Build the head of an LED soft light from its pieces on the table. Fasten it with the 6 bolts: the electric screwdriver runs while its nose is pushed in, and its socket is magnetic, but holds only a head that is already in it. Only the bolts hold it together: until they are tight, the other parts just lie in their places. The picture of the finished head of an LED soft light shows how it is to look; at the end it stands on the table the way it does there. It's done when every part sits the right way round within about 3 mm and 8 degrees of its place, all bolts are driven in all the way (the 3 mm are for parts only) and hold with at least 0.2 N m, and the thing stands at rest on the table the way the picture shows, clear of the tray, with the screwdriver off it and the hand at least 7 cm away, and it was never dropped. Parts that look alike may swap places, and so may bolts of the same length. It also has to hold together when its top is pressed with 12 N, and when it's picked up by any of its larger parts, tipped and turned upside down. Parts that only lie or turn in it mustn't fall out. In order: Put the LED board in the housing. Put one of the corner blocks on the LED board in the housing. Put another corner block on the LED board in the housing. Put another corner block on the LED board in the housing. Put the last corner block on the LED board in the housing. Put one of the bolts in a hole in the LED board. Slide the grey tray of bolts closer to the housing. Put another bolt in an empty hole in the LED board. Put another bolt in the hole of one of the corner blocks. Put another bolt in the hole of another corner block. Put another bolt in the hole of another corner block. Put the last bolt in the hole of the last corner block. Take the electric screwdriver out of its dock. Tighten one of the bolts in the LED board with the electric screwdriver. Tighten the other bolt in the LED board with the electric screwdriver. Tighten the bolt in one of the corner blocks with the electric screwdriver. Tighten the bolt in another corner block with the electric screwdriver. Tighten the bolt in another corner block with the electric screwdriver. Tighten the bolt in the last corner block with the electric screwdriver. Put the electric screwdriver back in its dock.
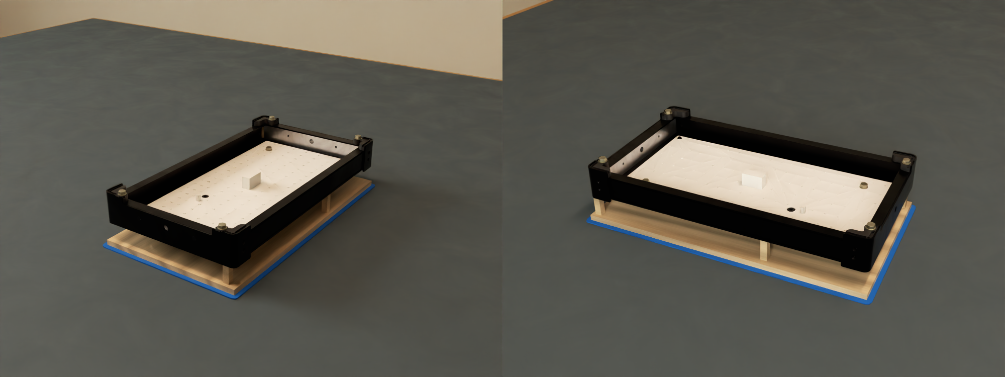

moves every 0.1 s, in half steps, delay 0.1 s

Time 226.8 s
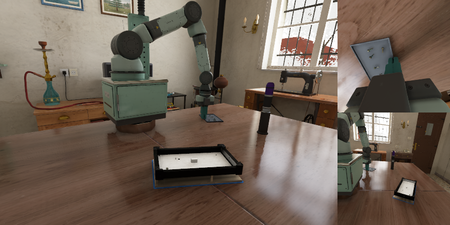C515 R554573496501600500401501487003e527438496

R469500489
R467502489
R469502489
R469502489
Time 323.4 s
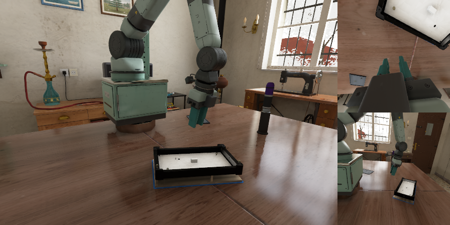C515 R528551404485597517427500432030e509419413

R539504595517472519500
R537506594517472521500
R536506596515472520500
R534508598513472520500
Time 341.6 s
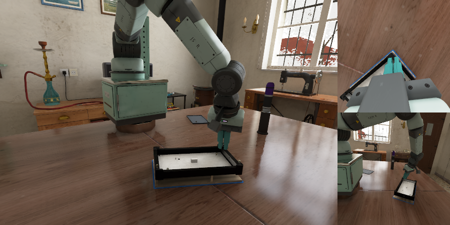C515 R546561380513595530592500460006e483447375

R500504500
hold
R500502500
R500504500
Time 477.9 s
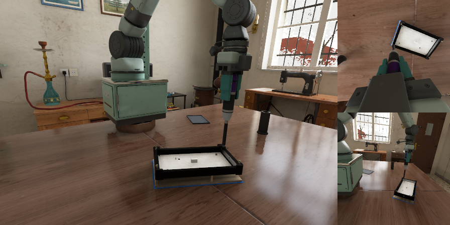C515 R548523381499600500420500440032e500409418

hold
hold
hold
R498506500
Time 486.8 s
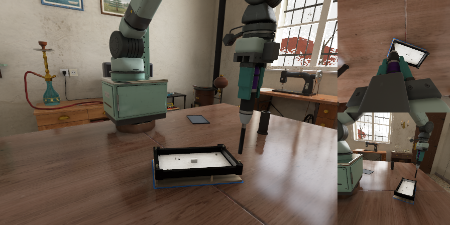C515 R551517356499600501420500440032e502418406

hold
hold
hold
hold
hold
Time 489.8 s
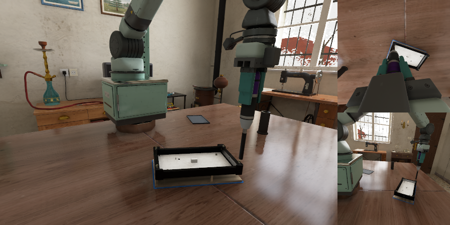C515 R551520355500600500420500440032e502419405

hold
hold
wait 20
R502498500
R504498501500500502500
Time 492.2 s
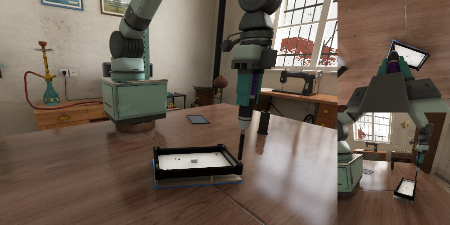C515 R550521356501600499420500440032e502418406

hold
hold
hold
hold
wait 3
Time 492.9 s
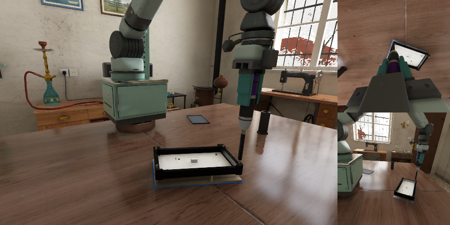C515 R551521356500600499420499440032e502419406

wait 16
R500500500
R500502500
hold
R500500500
R500500500
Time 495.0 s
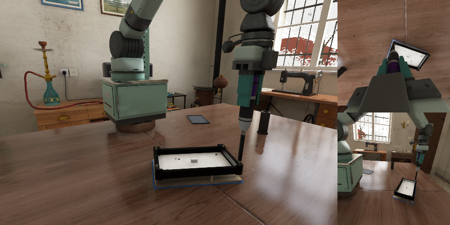C515 R551521356500600499420499440032e502419406

R500502500
hold
R500500500
R500500500
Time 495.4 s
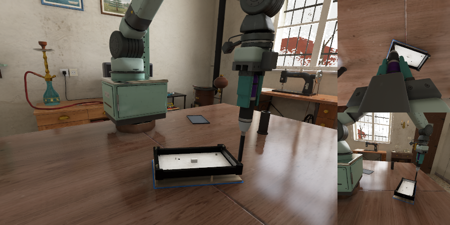C515 R551522356500600499420499440032e503419406

hold
R500500500
hold
R500502500
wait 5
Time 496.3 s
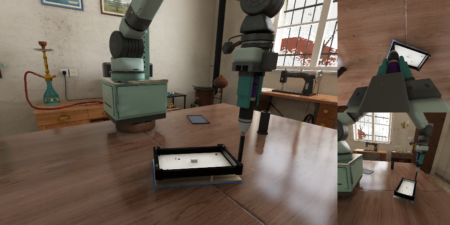C515 R551522357500600500420499440032e503419405

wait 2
R500506500
hold
R500506500
R500506500
hold
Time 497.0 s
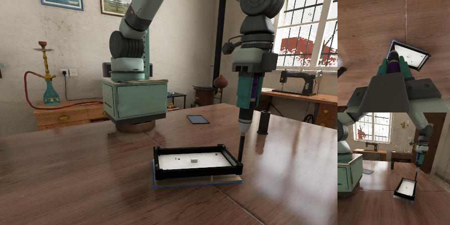C515 R551523357500600500420499440032e503419405

R500508500
hold
hold
hold
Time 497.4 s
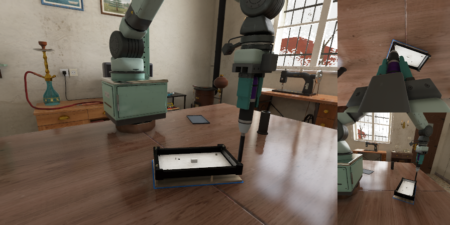C515 R551523357499600500420499440032e503420405

hold
R500508500
hold
hold
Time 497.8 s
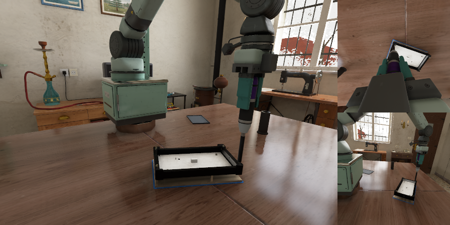C515 R551523356499600500420499440032e503420405

hold
R500508500
hold
hold
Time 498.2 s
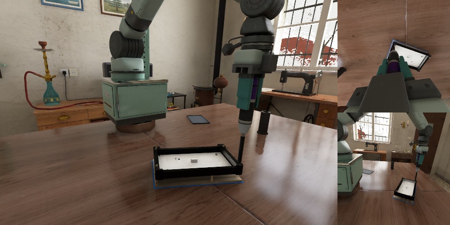C515 R551523356499600500420499440032e503420405

R500508500
hold
hold
hold
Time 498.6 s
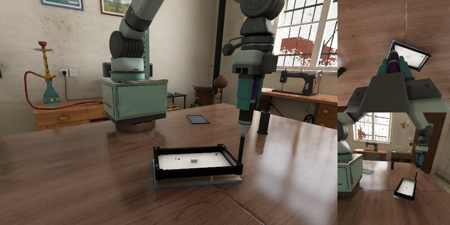C515 R551523356499600500420499440032e503420405

R500508500
hold
hold
R500508500
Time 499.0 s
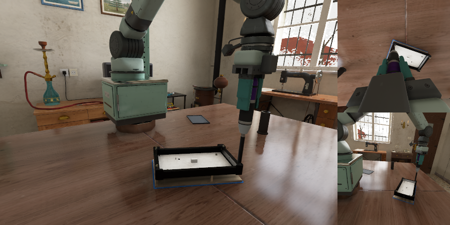C515 R551524356499600500420499440032e503420405

hold
hold
hold
R500508500
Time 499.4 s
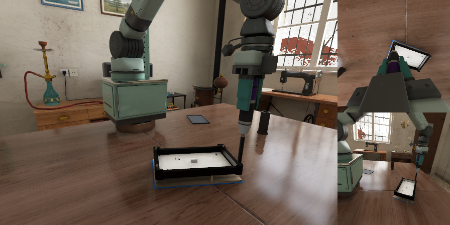C515 R551524356499600500420499440032e503420405

hold
hold
R500508500
hold
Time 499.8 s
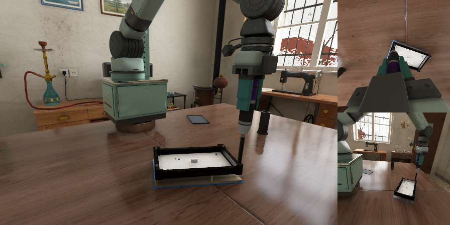C515 R551524356499600500420499440032e503420405

hold
R500508500
hold
hold
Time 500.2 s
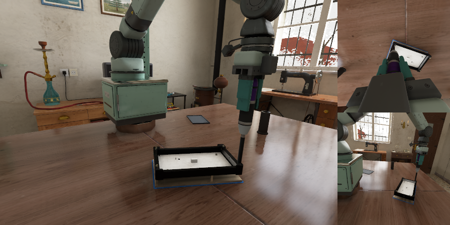C515 R551524356499600500420499440032e503420405

R500508500
hold
hold
R500508500
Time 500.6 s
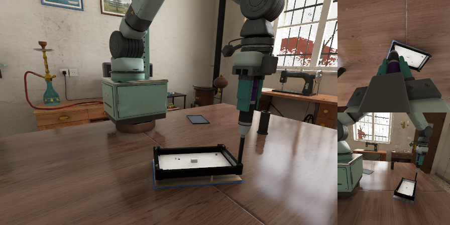C515 R551524356499600500420499440032e503420405

hold
hold
hold
hold
hold
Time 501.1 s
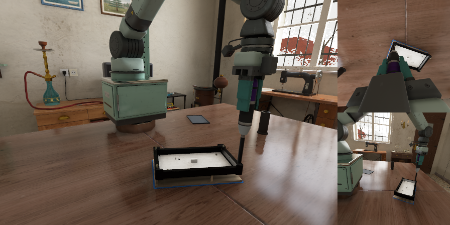C515 R551524356499600500420499440032e503420405

hold
hold
hold
R500508500
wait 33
R500506500
R500500500
R498492500
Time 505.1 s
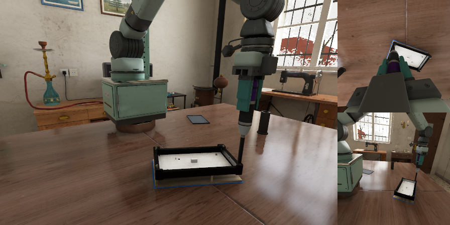C515 R551524356499600500420499440032e503420405

R496484499
R488476498
R469468493
R447474492
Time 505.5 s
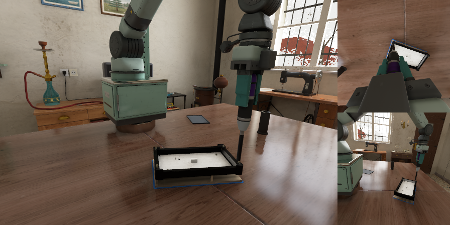C515 R549520356500600499420499440032e502418406

R423480489
R405484486
R401490485
R401492485
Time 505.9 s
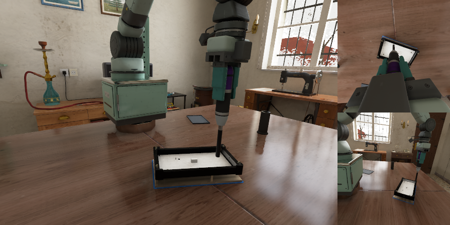C515 R532517353500600499420499440032e493412406

R401494487
R403496488
R401500485
R405502486
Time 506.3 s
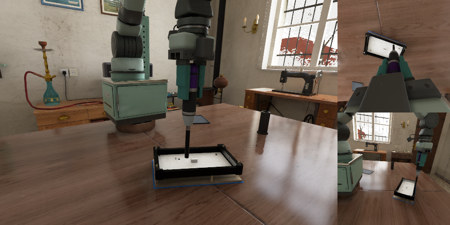C515 R511516350500600499420499440032e482407407

R425506489
R449506492
R472508496
R488508498
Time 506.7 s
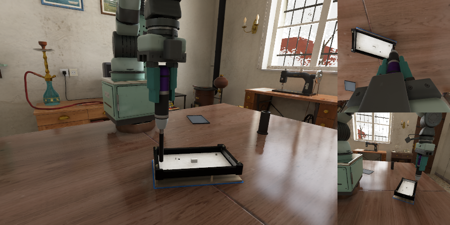C515 R497518348500600499420499440032e475405405

hold
R500500500
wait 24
R500500502
R497502506502500500500
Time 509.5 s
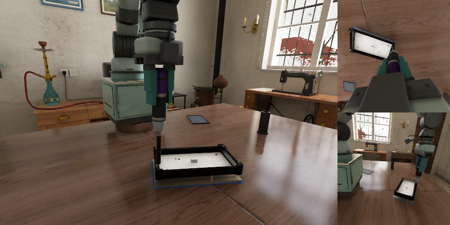C515 R496519348500600499420499440032e474406405

R495504507
R495506507
R497504506
hold
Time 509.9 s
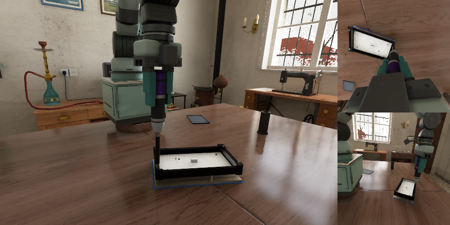C515 R495520349499600500420500440032e474406405

hold
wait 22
R500500500
hold
R500500500
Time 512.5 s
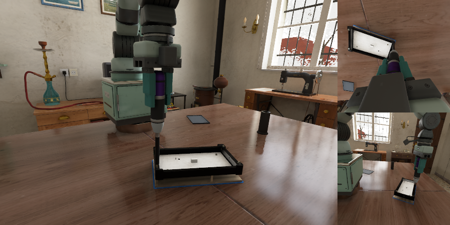C515 R495521349499600500420500440032e474406405

R500500500
R500502500
hold
R500500500
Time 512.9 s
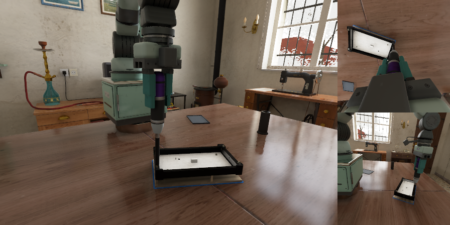C515 R495521349499600500420500440032e474406404

R500500500
hold
hold
hold
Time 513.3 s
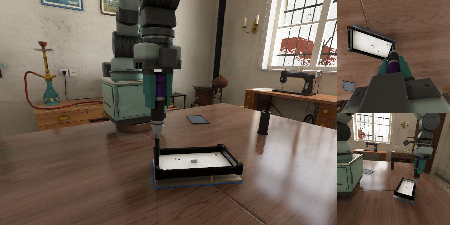C515 R495522350499600500420500440032e474406404

hold
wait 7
R500500500500510500500
R500500500500524500500
R500500500500532500500
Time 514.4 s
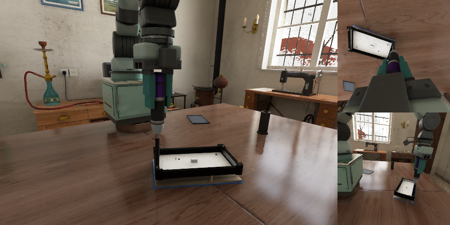C515 R495522350500600501418500442032e474406404

R500500500500534500500
R500500500500534498500
R500500500500532500500
R500500500500522500500
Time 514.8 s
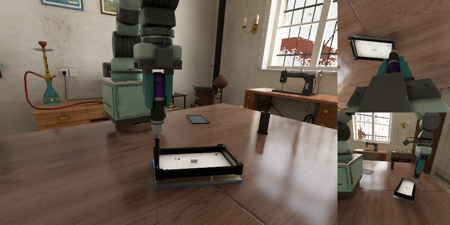C515 R495522349500600501407500463032e476406405

hold
hold
hold
hold
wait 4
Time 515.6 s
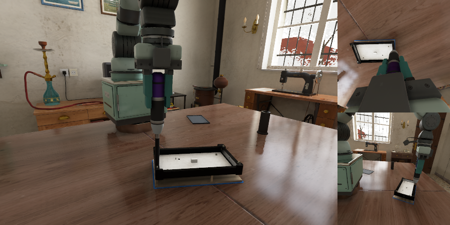C515 R495522349500600501404500472032e477406405

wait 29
R500498500
R500492500
R500488500
R500484498
R501484496
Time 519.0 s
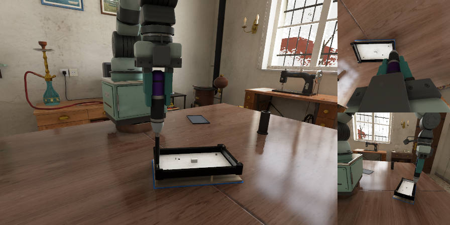C515 R495520350500600501404500472032e477406406

R501490492498500500500
R501496490
R501498492
R501498496500500498500
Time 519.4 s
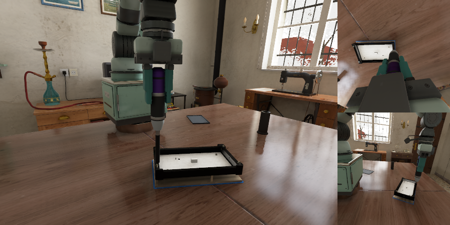C515 R495519348500600500404500472032e477406406

hold
hold
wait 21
R497500506498500500500
R492502515492500497500
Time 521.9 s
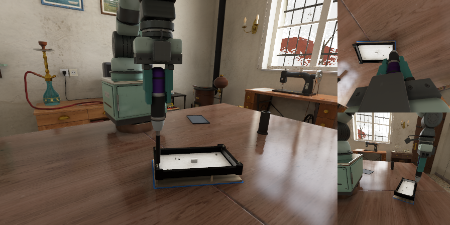C515 R495519348501600500404501472032e476406405

R487506522491500493500
R484508526489500492500
R487506520491500495500
R494502511
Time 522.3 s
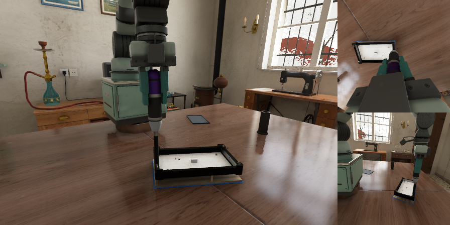C515 R493520352505600494404503473032e473403409

hold
hold
hold
hold
hold
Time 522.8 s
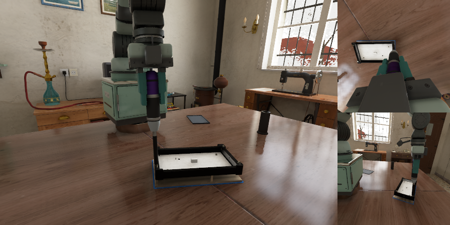C515 R492521353506600492404503472032e472402410

hold
hold
hold
hold
hold
hold
hold
hold
hold
hold
hold
hold
hold
hold
hold
hold
hold
R500496502500500498500
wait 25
R500500502
hold
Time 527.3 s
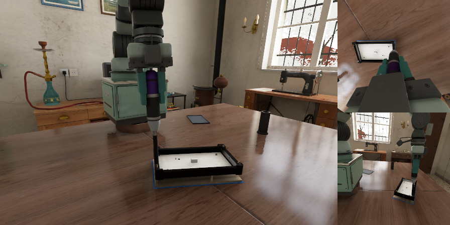C515 R492521353507599492404504472032e472402410

R500502500
hold
R500500500
R500500500
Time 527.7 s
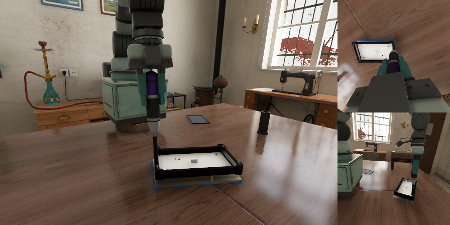C515 R492521353507599492404504472032e472402410

hold
R500500500
R500500500
R500502500
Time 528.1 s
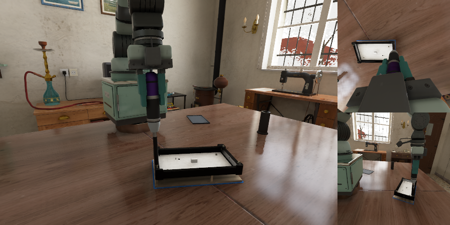C515 R492522353507599492404504472032e472402410

hold
R500500500
hold
hold
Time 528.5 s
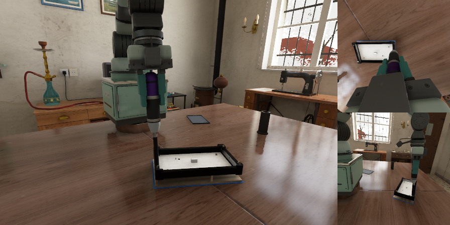C515 R492522353507599492404504472032e472402410

hold
hold
hold
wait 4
R500500502500504500500
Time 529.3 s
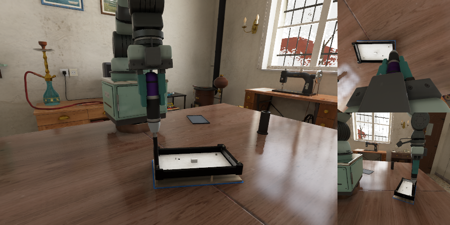C515 R492522353507599492404504472032e472402409

R502500502500516500500
R502500502502526500500
R504500503502532500500
R504500503500534500500
